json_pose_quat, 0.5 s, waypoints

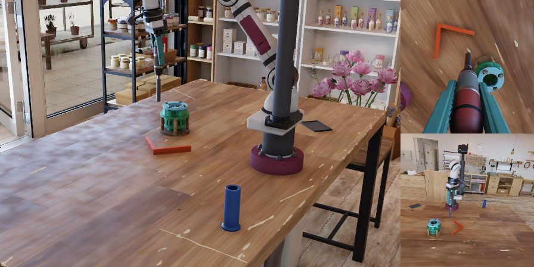R 438 31 295, -10 -12 -99, 82 -57 -1, 32. Camera -580 1514 665, 47 -82 -33, -86 -51 3
{"arm": {"position": [0.438, 0.031, 0.295], "rotation": [0.032, 0.883, 0.463, -0.071], "gripper": 0.032}}

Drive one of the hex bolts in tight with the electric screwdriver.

{"arm": {"position": [0.448, -0.051, 0.273], "rotation": [0.027, 0.907, 0.412, -0.081], "gripper": 0.000}}
